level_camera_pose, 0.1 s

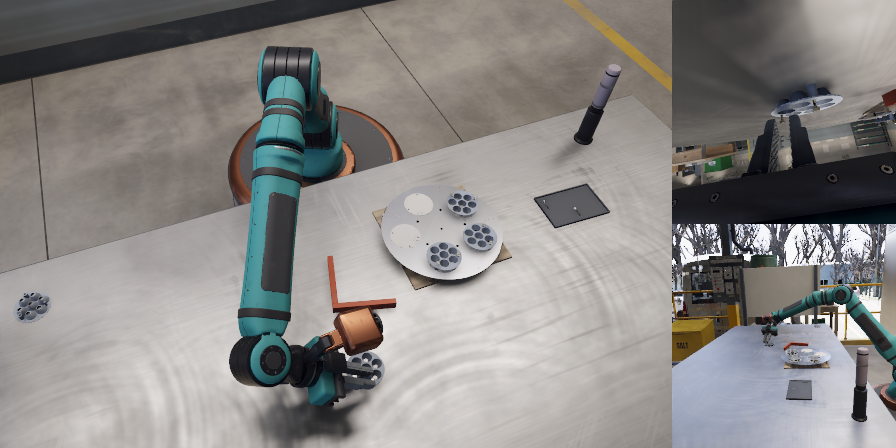R 56 1014 447, 81 57 11, -14 1 99, 14. Base. Camera 1046, 0 78 63, 100 0 0
R514753362581557511486501599014 B500500500

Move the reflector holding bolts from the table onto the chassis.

R514749362580559510487500599018
